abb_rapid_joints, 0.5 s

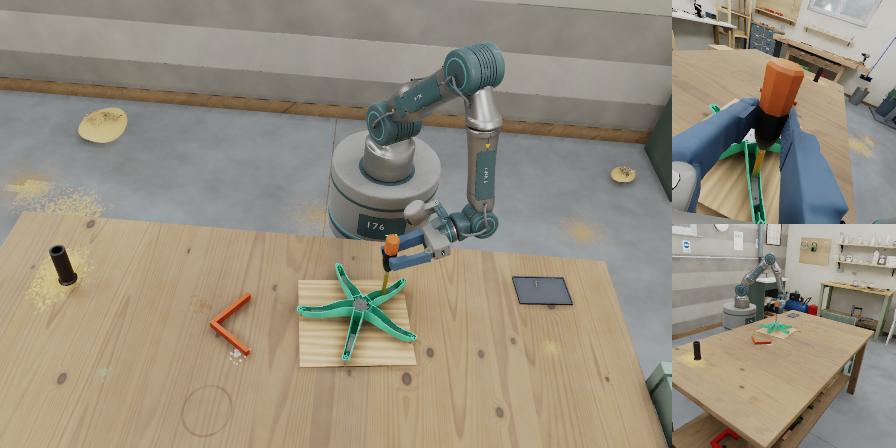R joints -32 35 129 -74 80 -16, 460 -6 177, 33 -91 -24, -94 -34 0, 31. Torso joints 110. Base. Camera 1503 -129 1283, -71 -1 -70, -6 100 6
MoveAbsJ [-32.4,34.9,128.6,-74.0,80.0,-15.9], vmax, fine, tool0;
g_MoveTo 31.0;
Set_torso [110.0];
Set_base [0.0,0.0,0.0];

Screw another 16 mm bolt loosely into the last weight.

MoveAbsJ [-32.8,35.2,128.1,-73.6,80.2,-16.0], vmax, fine, tool0;
g_MoveTo 21.8;
Set_base [0.0,0.2,0.0];
